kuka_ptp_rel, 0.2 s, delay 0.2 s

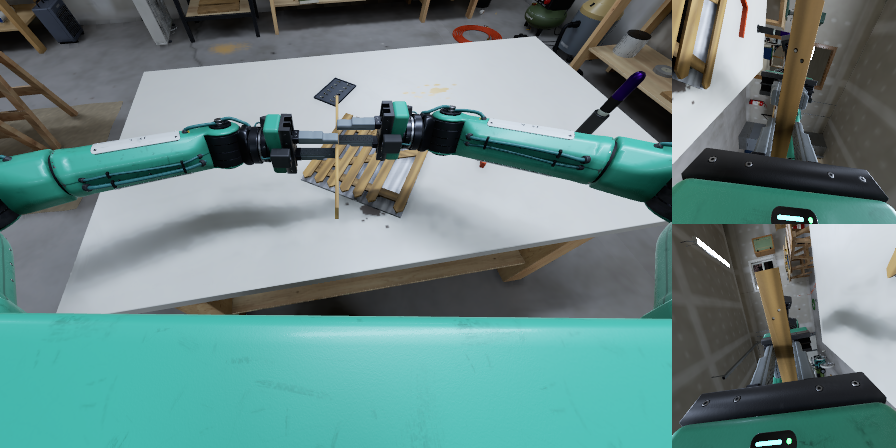R joints 76 45 -93 103 4 33 -20, 561 -9 229, -1 100 0, 0 0 -100, 26. L joints 72 49 -90 111 0 28 -18, 522 12 229, 0 -100 0, 0 0 100, 26. Torso joints 577. Base. Camera 124 1 592, 52 0 -86, 1 -100 0

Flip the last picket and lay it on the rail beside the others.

R: GRIP(24.0)
L: PTP_REL {A1 -0.59, A2 -0.09, A3 0.47, A4 -0.09, A5 0.28, A6 0.08, A7 -0.36}
L: GRIP(49.9)
